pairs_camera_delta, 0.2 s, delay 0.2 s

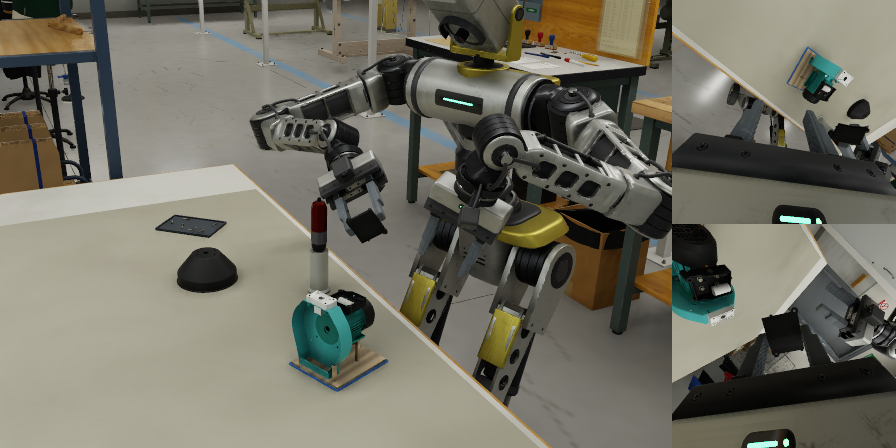R 47 -7 1250, 20 72 -66, 87 -45 -22, 46. L 164 50 1134, -26 77 59, -83 -49 27, 57. Base. Camera 724, 1 -93 -38

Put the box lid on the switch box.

R: position x=-7 y=+19 z=+4 rotation rx=+15.4 ry=+17.2 rz=-14.9 grip=-6 | L: position x=+37 y=+57 z=-24 rotation rx=-19.9 ry=+12.1 rz=+1.6 | base forward=+0 left=+0 turn_left=+0.0
